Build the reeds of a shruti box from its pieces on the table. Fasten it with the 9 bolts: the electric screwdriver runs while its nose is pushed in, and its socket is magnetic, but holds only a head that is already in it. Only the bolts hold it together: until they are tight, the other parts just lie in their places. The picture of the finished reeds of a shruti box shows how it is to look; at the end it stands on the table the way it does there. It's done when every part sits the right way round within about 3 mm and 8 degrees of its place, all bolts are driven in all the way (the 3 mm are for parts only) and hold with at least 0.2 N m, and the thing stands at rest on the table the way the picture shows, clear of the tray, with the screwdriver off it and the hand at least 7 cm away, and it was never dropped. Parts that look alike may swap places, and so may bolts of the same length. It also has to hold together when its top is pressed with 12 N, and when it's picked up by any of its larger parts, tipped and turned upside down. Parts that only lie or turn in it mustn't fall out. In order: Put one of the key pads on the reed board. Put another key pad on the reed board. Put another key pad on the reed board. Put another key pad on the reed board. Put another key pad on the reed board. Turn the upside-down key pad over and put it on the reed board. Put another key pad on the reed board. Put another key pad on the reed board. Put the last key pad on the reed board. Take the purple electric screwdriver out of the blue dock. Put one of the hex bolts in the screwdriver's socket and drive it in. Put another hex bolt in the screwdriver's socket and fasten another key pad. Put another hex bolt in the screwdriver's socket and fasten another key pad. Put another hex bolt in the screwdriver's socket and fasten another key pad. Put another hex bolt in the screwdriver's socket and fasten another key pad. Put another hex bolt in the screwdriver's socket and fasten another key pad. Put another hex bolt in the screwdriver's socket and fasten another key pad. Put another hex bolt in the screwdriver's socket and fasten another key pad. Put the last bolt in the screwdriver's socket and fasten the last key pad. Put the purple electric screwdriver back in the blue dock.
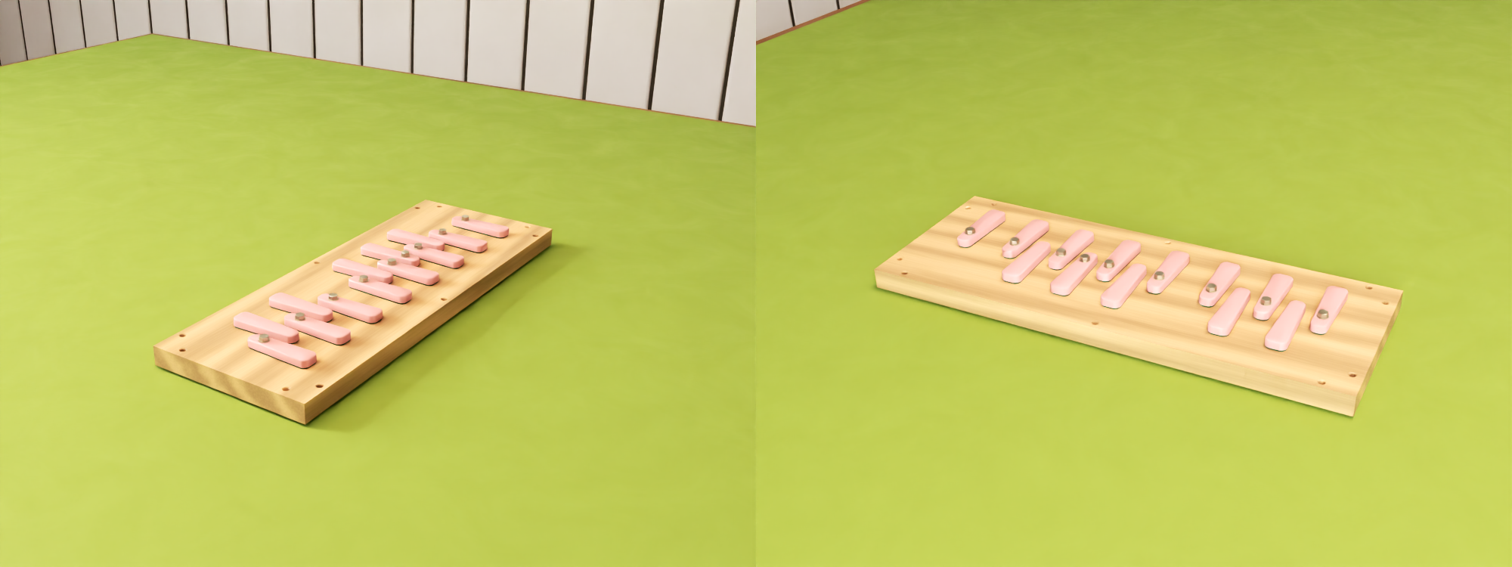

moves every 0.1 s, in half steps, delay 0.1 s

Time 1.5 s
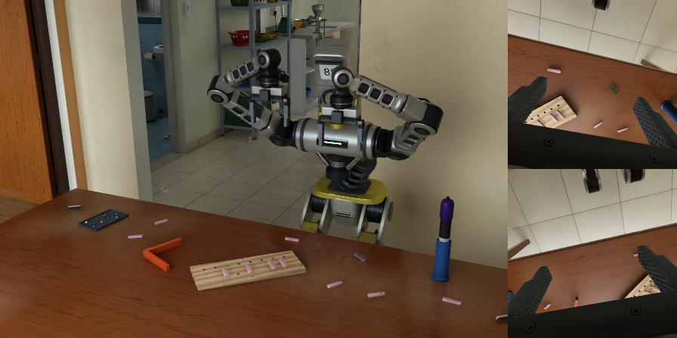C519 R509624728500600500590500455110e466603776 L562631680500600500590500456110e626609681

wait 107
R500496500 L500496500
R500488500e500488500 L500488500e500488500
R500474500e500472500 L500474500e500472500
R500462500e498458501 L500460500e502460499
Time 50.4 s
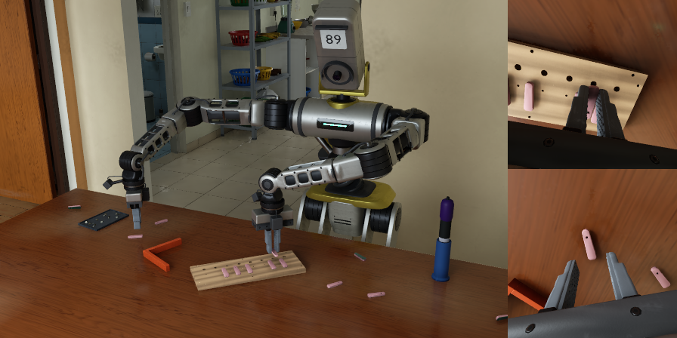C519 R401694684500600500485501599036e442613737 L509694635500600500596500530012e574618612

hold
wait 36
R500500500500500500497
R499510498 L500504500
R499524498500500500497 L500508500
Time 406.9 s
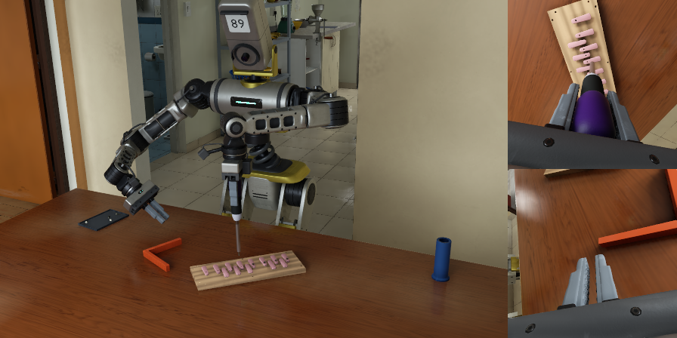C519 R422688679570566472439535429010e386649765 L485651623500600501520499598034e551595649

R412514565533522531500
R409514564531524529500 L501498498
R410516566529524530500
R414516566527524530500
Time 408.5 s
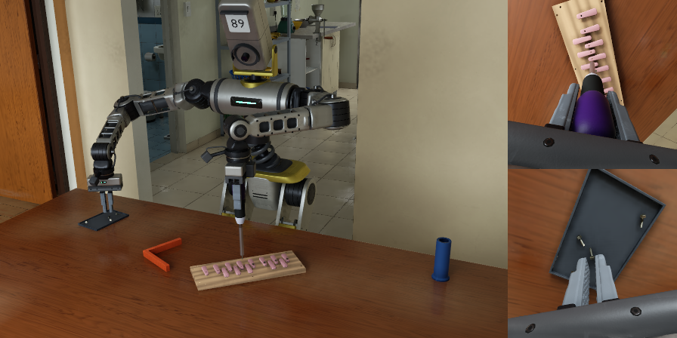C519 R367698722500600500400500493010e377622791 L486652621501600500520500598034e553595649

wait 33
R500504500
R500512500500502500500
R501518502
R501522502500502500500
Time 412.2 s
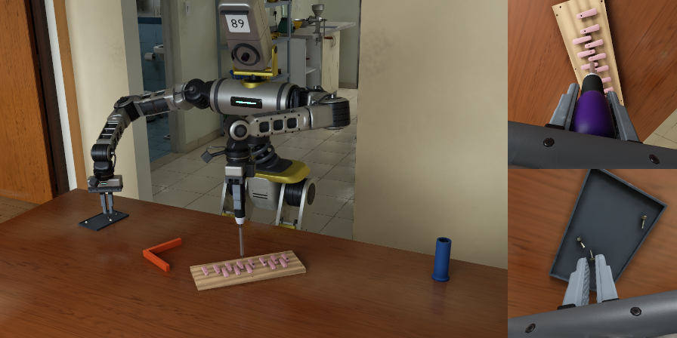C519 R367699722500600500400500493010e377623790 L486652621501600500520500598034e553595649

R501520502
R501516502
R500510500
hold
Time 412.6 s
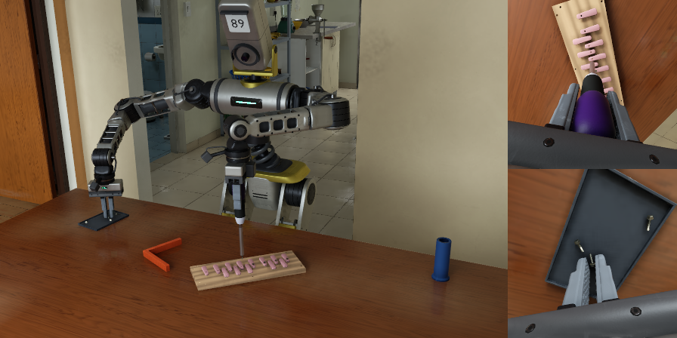C519 R367703722500600500400500494010e377625790 L486652621501600500520499598034e553595649

hold
R501500502500500500497
hold
hold
hold
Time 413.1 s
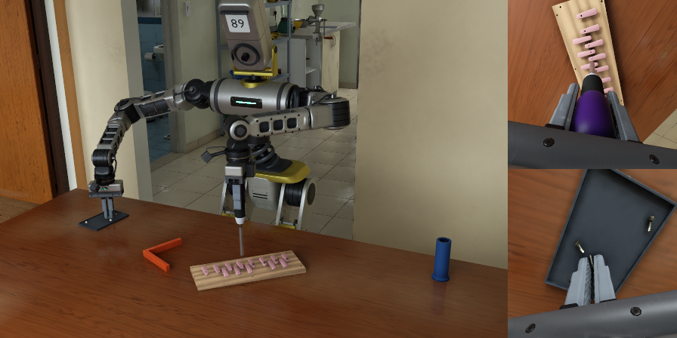C519 R367703722500600500400500494006e377625790 L486652621501600500520500598034e553595649

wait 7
R500498500
R500492500
R499488498500506500500
R498486501500516500500
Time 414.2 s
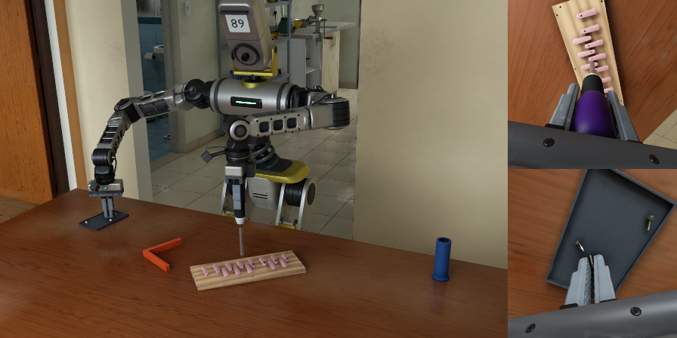C519 R367702722500600500400500494006e377624790 L486652621501600500520499598034e553595649

R498488501500528500500
R496494501500542500500
R497500503500550500500
R497502503500550500500
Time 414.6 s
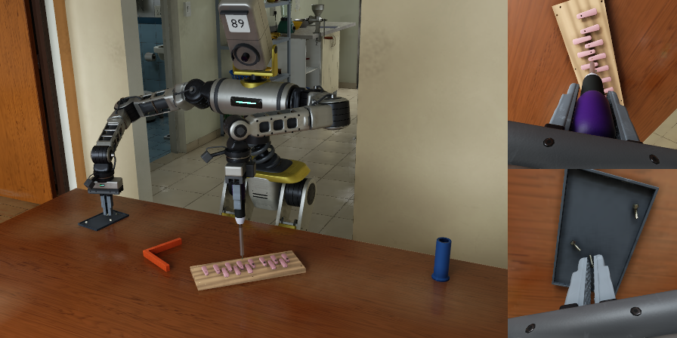C519 R367701723500600500402500519006e377624790 L486652621501600500520500598034e553595649

R497504503500542500500
R498508501500528500500
R500512500500514500500
R500510500
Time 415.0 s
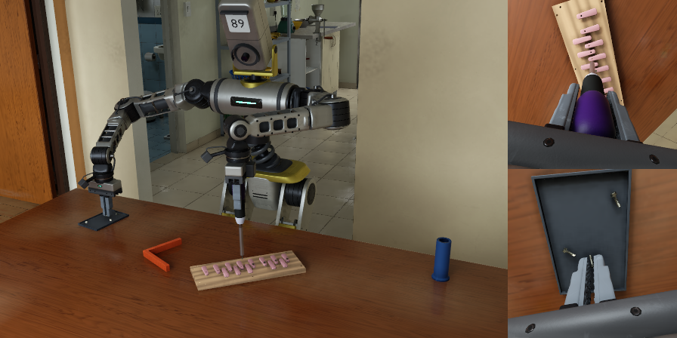C519 R366702723500600500410500544006e377624791 L486652621501600500520500598034e553595649

R500508500
hold
R500502500500500500508
hold
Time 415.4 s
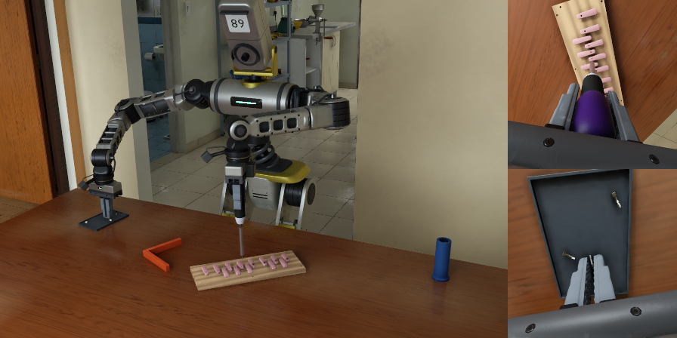C519 R366703723500600500411500545006e377625790 L486652621501600500520499598034e553595649

hold
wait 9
R501494502
R501488502
R500484500500492500500
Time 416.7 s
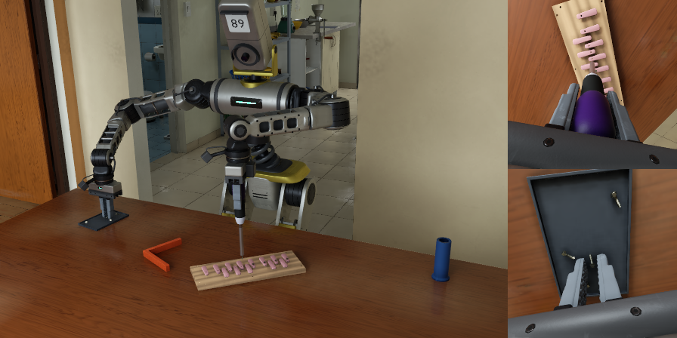C519 R366703723500600500411500545014e377625790 L486652621501600500520499598034e553595649

R499482498500480500500
R499484498500466500500
R499490498500454500500
R500496500500446500500
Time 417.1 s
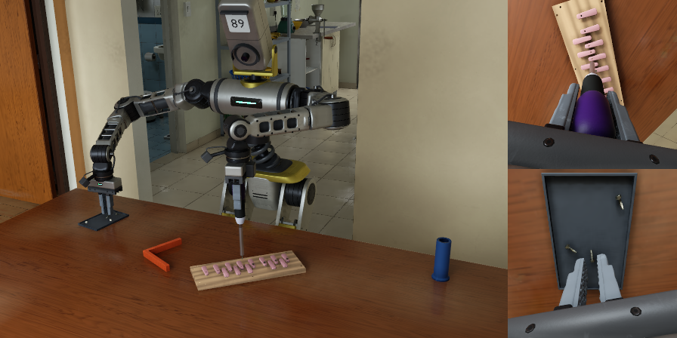C519 R366699723500600500405500532014e377623791 L486652621501600500520499598034e553595649

R500500500500444500497
R499500498499442498500
R499500498499442498500
R499498498500442500497
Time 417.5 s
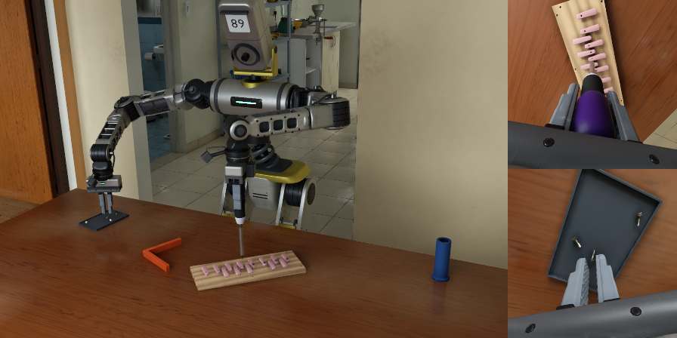C519 R366699723500600500400500492011e377623791 L486652621501600500520500598034e553595649

R498498499500442500500
R499498498500442500500
R499498498500442500500
R499498498500442500500
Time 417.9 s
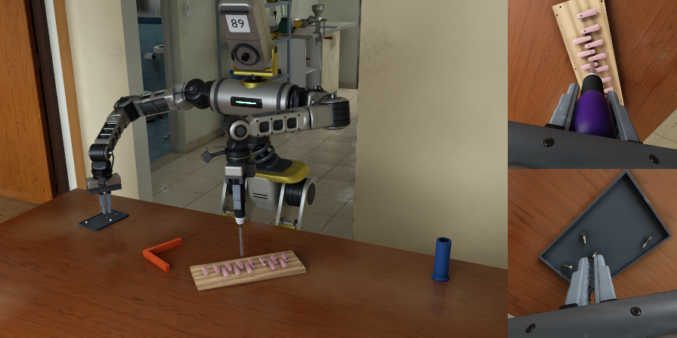C519 R366699722500600500416500446007e377623790 L486652621501600500520499598034e553595649

R498500499500444500500
R499500498500444500500
R499498498500442500500
R499498498500442500500
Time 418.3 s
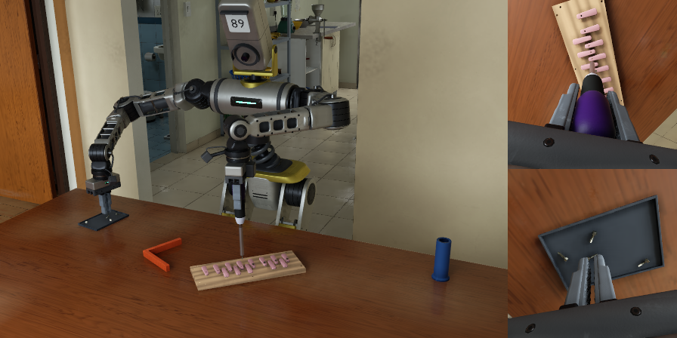C519 R365698722500600500441500419007e377623790 L486652621501600500520499598034e553595649

R498500501500442500500
R498500501500442500500
R499498498500442500500
R499500498500442500500
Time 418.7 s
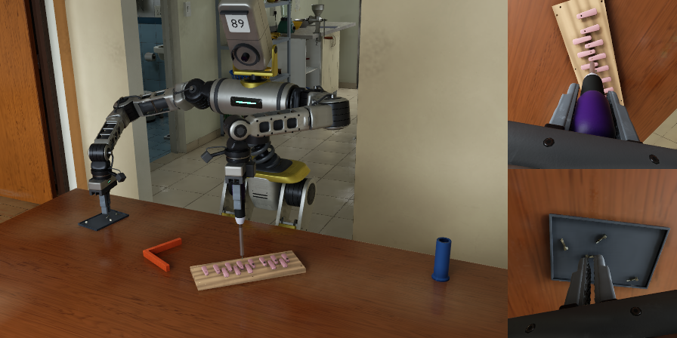C519 R365698721500600500480500402007e376623790 L486652621501600500520499598034e553595649

R499500498500442500500
R499500498500442500500
R499498498500444500500
R500500500500444500500
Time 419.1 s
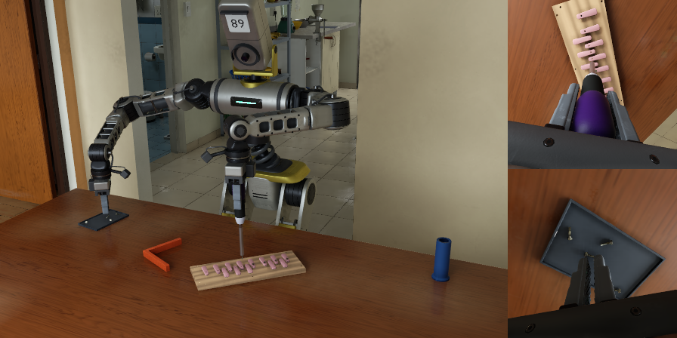C519 R365698721500600500523500403007e376623789 L486652621501600500520500598034e553595649

R500500500500442500500
R499500498500442500500
R499500498500442500500
R499500498500444500500
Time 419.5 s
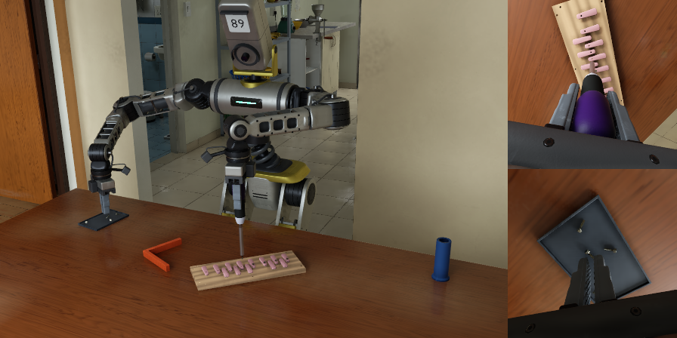C519 R365698720500600500561500421007e376623789 L486652621501600500520500598034e553595649

R498500499500446500500
R498500501500458500500
R500500500500470500500
R500500500500484500500
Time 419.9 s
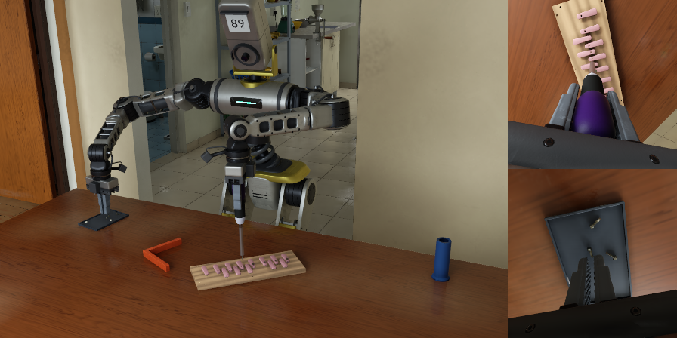C519 R365698720500600500586500449007e376623789 L486652621501600500520499598034e553595649

hold
hold
hold
hold
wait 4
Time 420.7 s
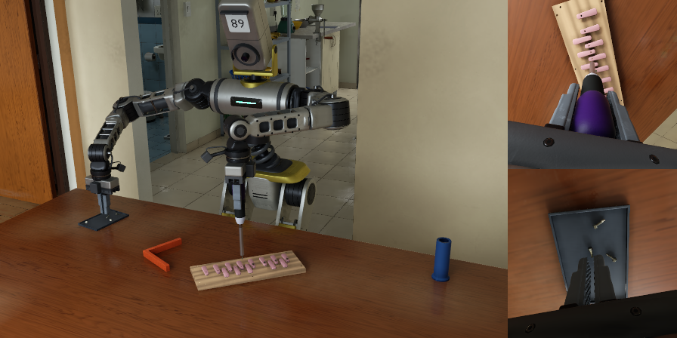C519 R365698720500600500589500455007e376623788 L486652621501600500520499598034e553595649

hold
hold
hold
hold
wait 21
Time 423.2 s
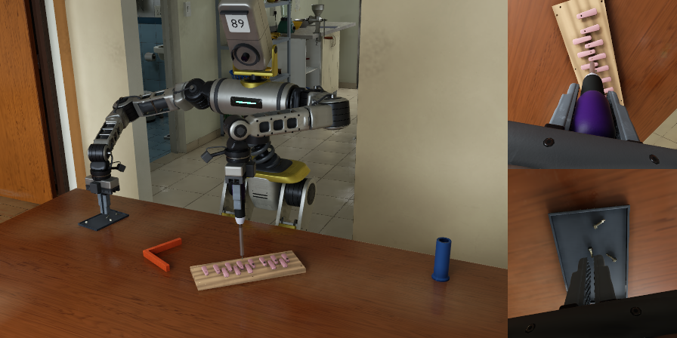C519 R365698720500600500589500455007e376623788 L486652621501600500520499598034e553595649

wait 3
R500502500
R500506500500498500500
R500512500
R500518500500498500500
R502518499
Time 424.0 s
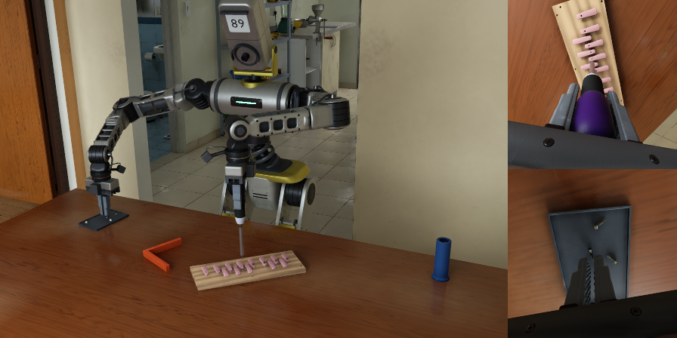C519 R365700720500600500590500456007e376623788 L486652621501600500520500598034e553595649

R502518499
R500514500
R500510500
hold
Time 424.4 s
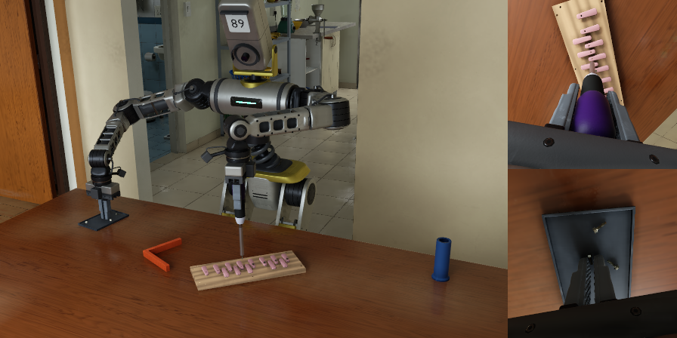C519 R365703720500600500590500456007e376625787 L486652621501600500520499598034e553595649

hold
R500502500500500500497
hold
hold
hold
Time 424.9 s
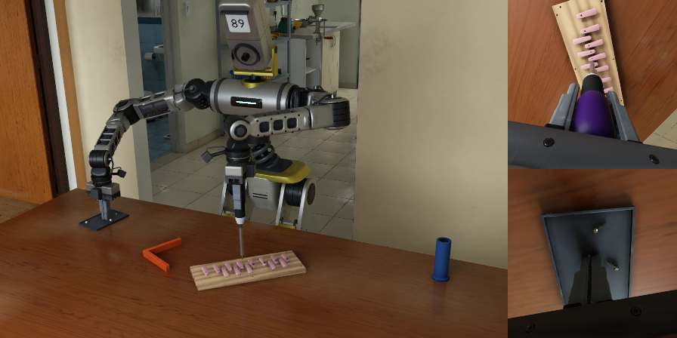C519 R365703720500600500590500456001e377625787 L486652621501600500520500598034e553595649

hold
hold
hold
hold
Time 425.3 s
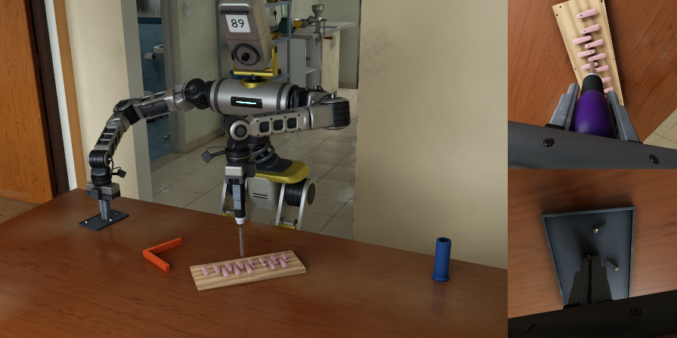C519 R365703720500600500590500456001e377625787 L486652621501600500520500598034e553595649

hold
hold
hold
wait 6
L498502501
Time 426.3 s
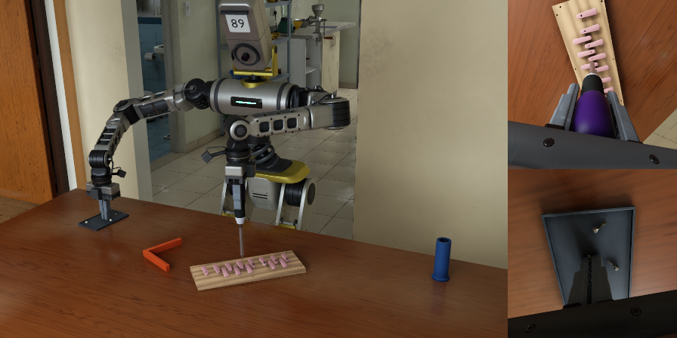C519 R365703720500600500590500456002e377625787 L486652621501600500520500598034e553595649

L498510501
L496518501
L496524501
L496520501
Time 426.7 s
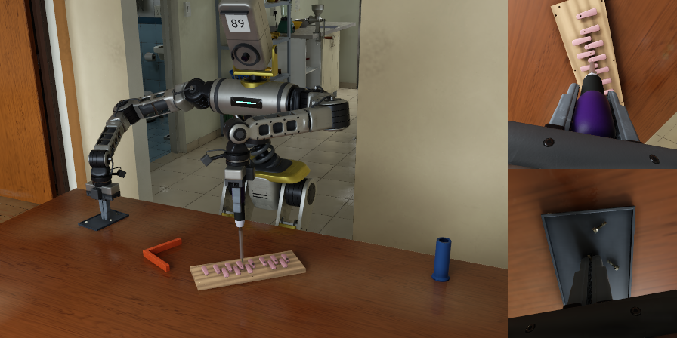C519 R365703720500600500590500456002e377625787 L486655621501600500520499598034e552596648

L498512499
L499506498
hold
L502500501
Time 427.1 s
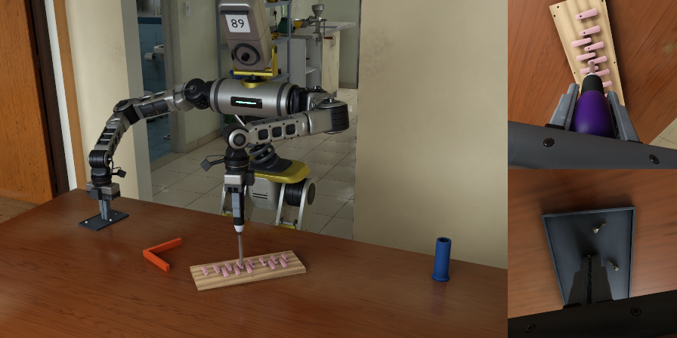C519 R365703720500600500590500456002e377625787 L485658621501600500520499598034e552598648

hold
hold
L499500502
hold
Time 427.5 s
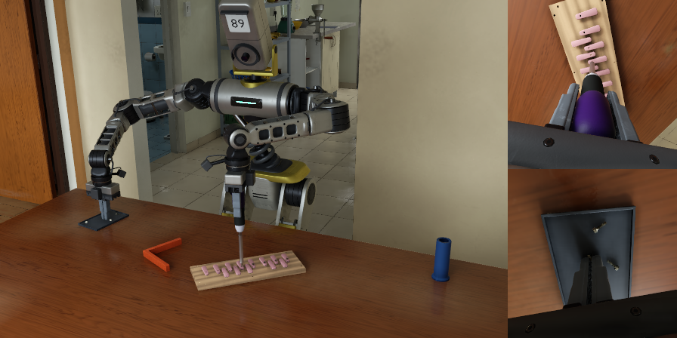C519 R365703720500600500590500456002e377625787 L486658621500600500520500598034e552598648

hold
L498500499
hold
hold
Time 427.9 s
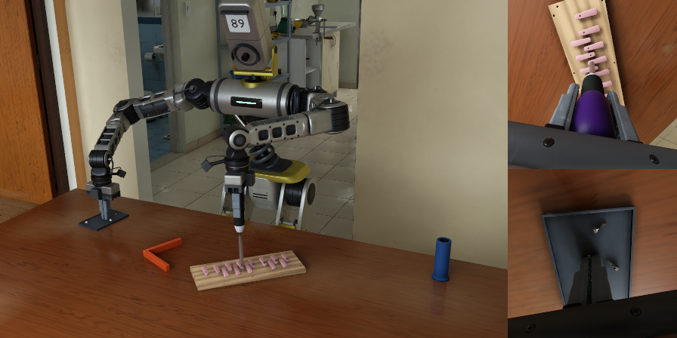C519 R365703720500600500590500456002e377625787 L485658621501600500520499598034e552598648

L499500498
hold
L500500500
hold
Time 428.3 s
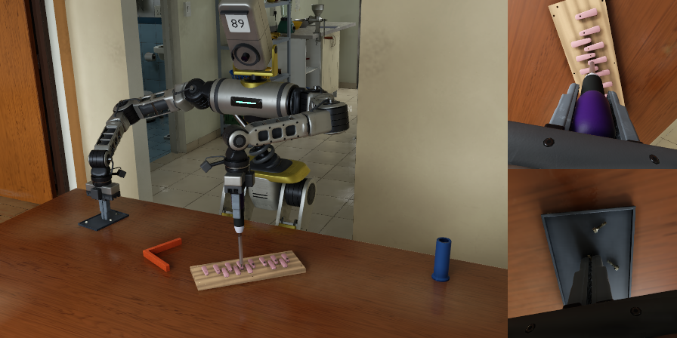C519 R365703720500600500590500456002e377625787 L485659621501600501520499598034e552598648

hold
hold
L500498500
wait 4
L500500500
L500502500
L500504500
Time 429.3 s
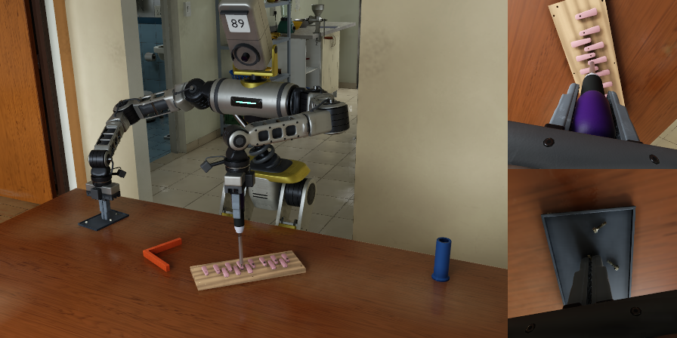C519 R365703720500600500590500456002e377625787 L485659621501600500520499598034e552598648

hold
L500500500
L502500501
L501500502
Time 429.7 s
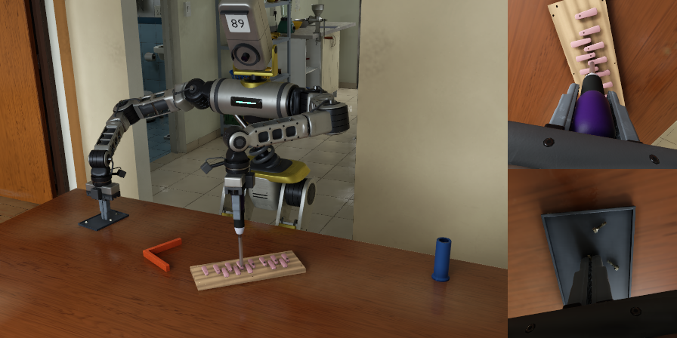C519 R365703720500600500590500456002e377625787 L485660621501600500520499598034e552599648

hold
L499498502
L498498501
hold
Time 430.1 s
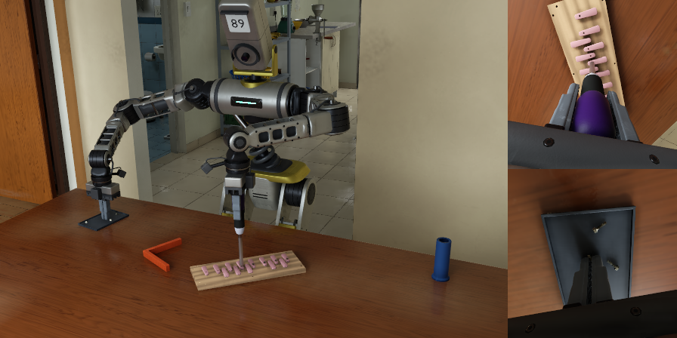C519 R365703720500600500590500456002e377625787 L485660622500600500520500598034e552599648

L498500499
hold
L500500500
hold
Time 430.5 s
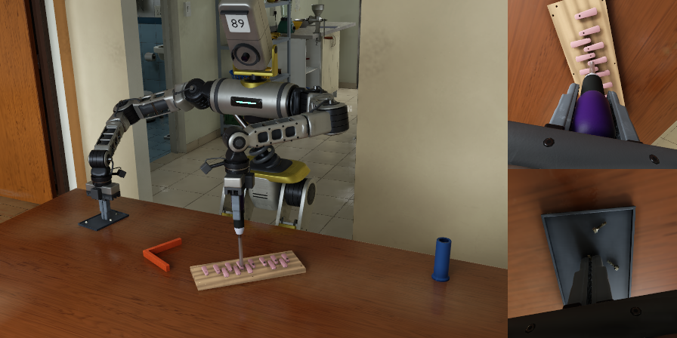C519 R365703720500600500590500456002e377625787 L485660622501600500520499598034e551599648

hold
hold
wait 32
R501494502
R500486500
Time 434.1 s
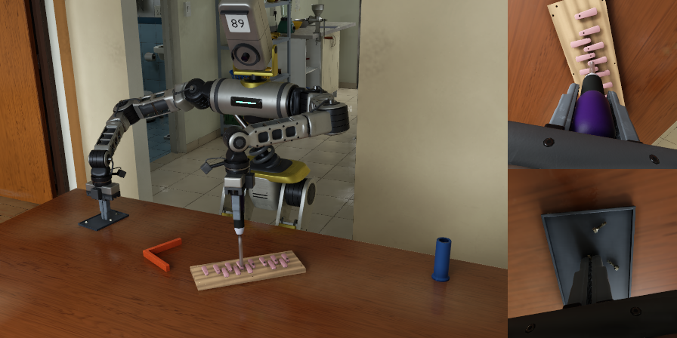C519 R365703720500600500590500456002e377625787 L485660622501600500520500598034e552599648

R502472493499502498500
R511462487499506496500 L500502500
R529464468495516491500 L500506500
R548470446494524487500 L500510500
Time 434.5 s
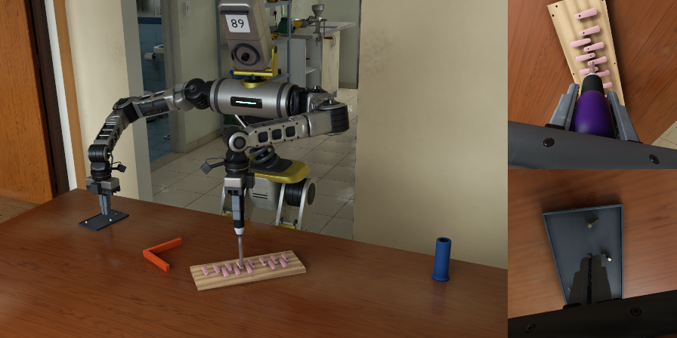C519 R367697718502600500588498453002e376624788 L485660622501600500520500598034e552599648

R564480429493532481500 L500516500
R570484421494536479500 L500518500
R575488418496538476500 L500518500
R577488417496538476500 L500520500
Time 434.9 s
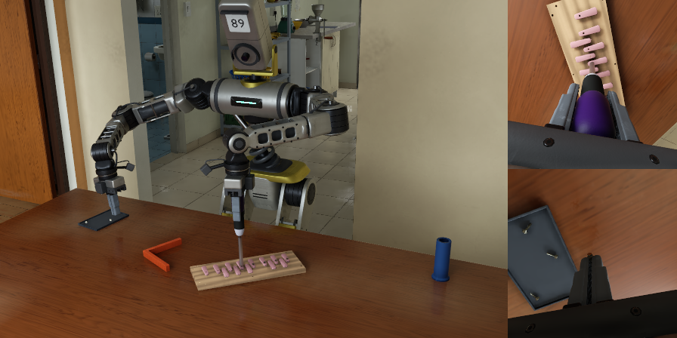C519 R380693703515599493573484434002e376629780 L485661622501600500520500598034e552599648

R580490421498538476500
R578490421497538474500 L502522499
R576494422499536473500
R577494424502534475500
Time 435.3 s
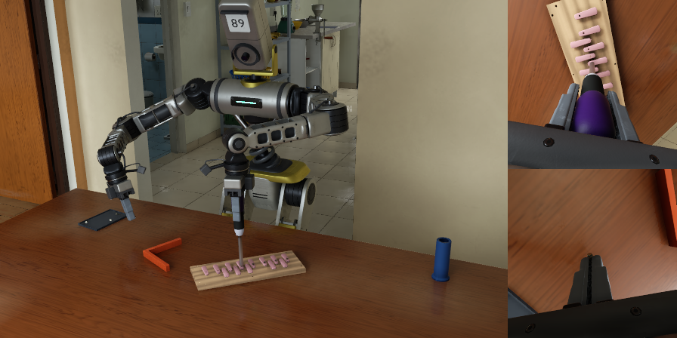C519 R397691686530594485548471417002e379637768 L485661622501600500520500598034e551600648

R577494425502532475500
R576496428503532474500
R576498430503532474500
R576498430505530474500
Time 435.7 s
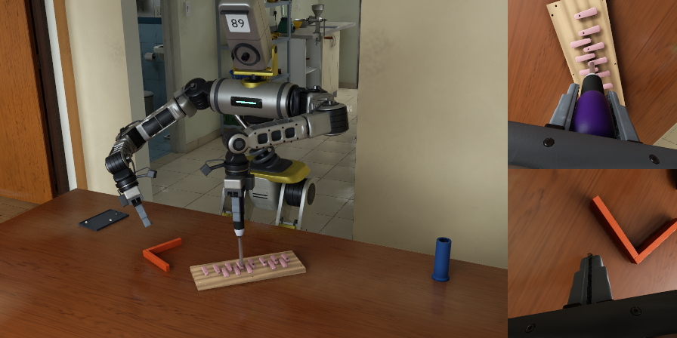C519 R413689671543588478521467408002e384643756 L485661622501600500520500598034e551600648

R577498432507530473500
R579498433507530473500
R580502435507528473500
R578502436509526471500
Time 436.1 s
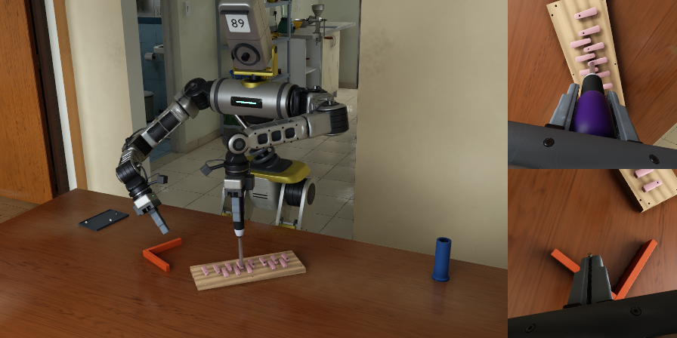C519 R430689656554580472494470405002e392649745 L485661622501600500520500598034e551600648

R580504435511526470500
R580504437511526470500
R581504439513526470500
R581506439513524470500
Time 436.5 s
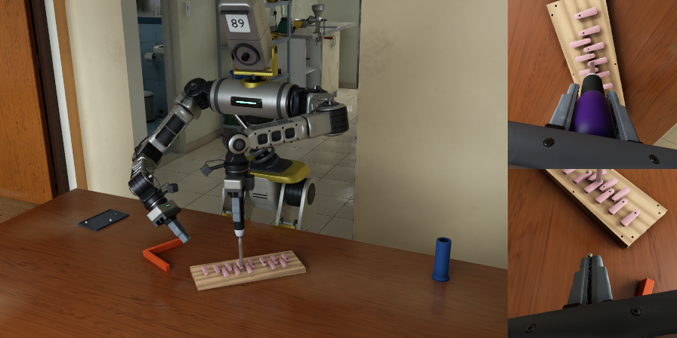C519 R447690643564569467470482406002e402653734 L485661622501600500520500598034e551600648

R578510442511522472500
R573516447510518477500
R558524460508512483500
R540532473504506491500
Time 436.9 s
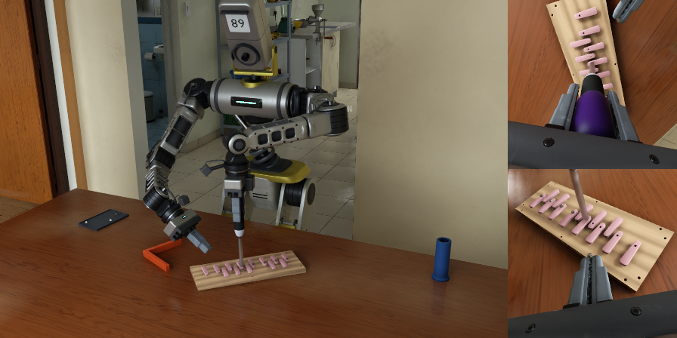C519 R464692631572559462455498411002e415654725 L485662622501600500520500598034e551600648

R523534484
R512530491500502500500
R505522495
R501516498
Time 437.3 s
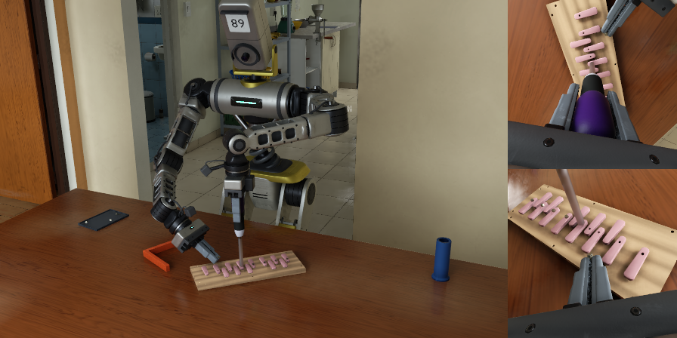C519 R468698628572557461453500412002e423654720 L485662622501600500520500598034e551600648

hold
R498510501
hold
hold
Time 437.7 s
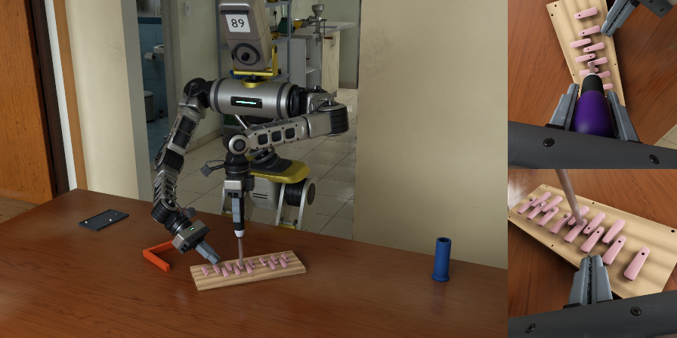C519 R468699628573557461453500412002e423654720 L485662622501600500520500598034e551600648

hold
hold
hold
hold
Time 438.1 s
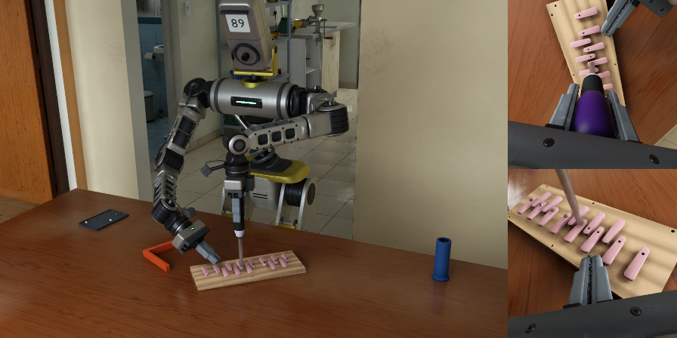C519 R468699628573557461453500412002e423655720 L485662622501600500520500598034e551600648

hold
hold
hold
hold
